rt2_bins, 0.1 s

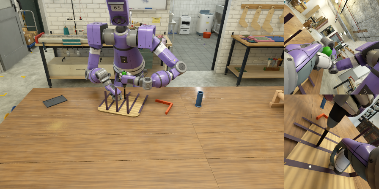R 337 19 788, 0 0 -100, 33 94 0, 0, tips 18 40 106, 20 50 107, 7 45 64, -10 43 56. L 228 29 965, -76 -65 4, -66 75 -4, 0, tips 35 -64 103, 20 -38 67, 5 -37 67, -10 -35 61. Base. Camera 1486 408 1547, -85 -15 -50, -18 98 2

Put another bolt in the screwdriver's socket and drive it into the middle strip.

0 128 128 128 128 128 128 255 128 128 128 128 128 128 128 128 128 128 128 128 128 128 127 128 128 128 255 128 128 128 128 128 128 128 128 128 128 128 128 128 128 128
